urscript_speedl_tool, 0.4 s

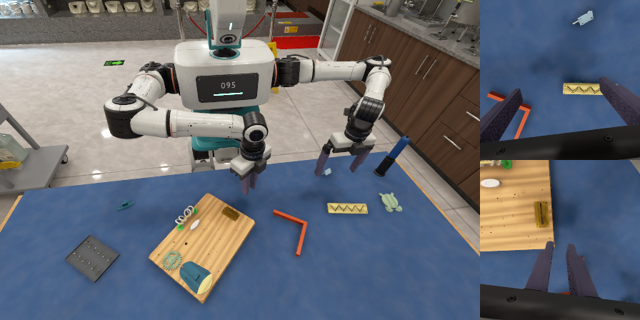R 44 598 425, 0 100 -1, 70 1 71, 22. L 362 591 503, 0 100 0, 99 0 16, 128. Base. Camera 768, 2 73 68, 100 -2 0

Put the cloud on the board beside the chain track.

speedl(in_tool([0.134, -0.175, 0.030, -0.01, 0.01, 0.81]), a=5) # right
rq_move(211) # right
speedl(in_tool([0.000, 0.000, 0.000, 0.00, 0.00, 0.00]), a=5) # left
rq_move(0) # left
set_base([0.000, 0.000, 0.000])
